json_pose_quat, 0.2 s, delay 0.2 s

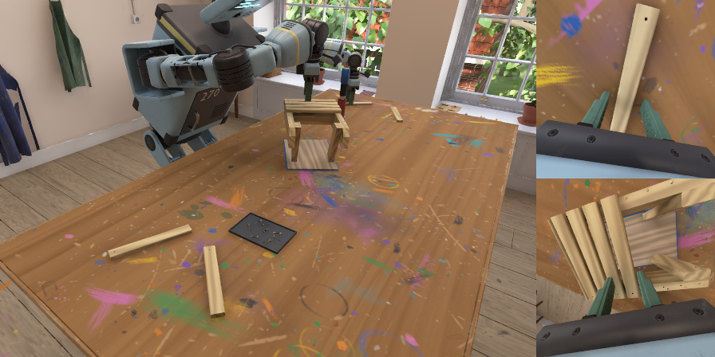R 461 68 224, -10 13 -99, 58 -80 -17, 38. L 355 722 22, 0 0 -100, 65 -76 0, 52. Base. Camera 1023 -962 563, -50 71 -50, 81 58 2
{"right": {"position": [0.461, 0.068, 0.224], "rotation": [0.079, -0.948, -0.306, 0.025], "gripper": 0.038}, "left": {"position": [0.355, 0.722, 0.022], "rotation": [0.000, -0.938, -0.346, -0.001], "gripper": 0.052}, "base": [0.000, 0.000, 0.000]}

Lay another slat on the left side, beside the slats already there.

{"left": {"position": [0.355, 0.721, 0.018], "rotation": [0.001, -0.938, -0.346, -0.002]}}
